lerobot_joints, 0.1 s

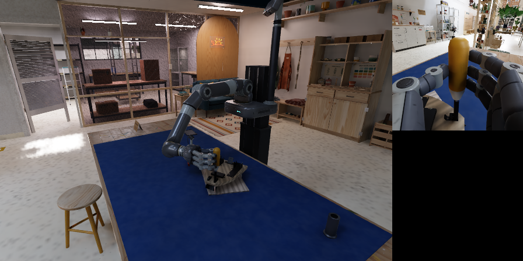R joints -9 83 9 58 29 119 -90, 573 393 201, -50 87 1, 87 50 -1, 28, tips 0 -26 174, 30 26 178, 0 26 177, -30 26 177. Torso joints 840. Base. Camera 1134 1188 690, -47 -82 -33, -86 50 -2
{"j1.pos": -8.7, "j2.pos": 82.9, "j3.pos": 8.5, "j4.pos": 58.2, "j5.pos": 29.2, "j6.pos": 119.3, "j7.pos": -90.4, "grip.pos": 19, "thumb_x.pos": 0.0, "thumb_y.pos": -25.8, "thumb_z.pos": 174.5, "index_x.pos": 30.3, "index_y.pos": 25.5, "index_z.pos": 177.8, "middle_x.pos": 0.0, "middle_y.pos": 25.8, "middle_z.pos": 177.5, "ring_x.pos": -30.3, "ring_y.pos": 25.9, "ring_z.pos": 177.4, "t1.pos": 839.8, "forward.pos": 0.0, "left.pos": 0.0, "turn_left.pos": 0.0}

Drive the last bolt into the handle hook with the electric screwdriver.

{"j1.pos": -3.6, "j2.pos": 84.5, "j3.pos": 18.3, "j4.pos": 57.7, "j5.pos": 23.8, "j6.pos": 111.9, "j7.pos": -84.5, "grip.pos": 9, "thumb_x.pos": 0.0, "thumb_y.pos": -3.2, "thumb_z.pos": 164.8, "index_x.pos": 30.3, "index_y.pos": 11.9, "index_z.pos": 173.3, "middle_x.pos": 0.0, "middle_y.pos": 14.2, "middle_z.pos": 174.2, "ring_x.pos": -30.3, "ring_y.pos": 13.3, "ring_z.pos": 173.8, "t1.pos": 839.9, "forward.pos": 0.0, "left.pos": 0.0, "turn_left.pos": 0.0}
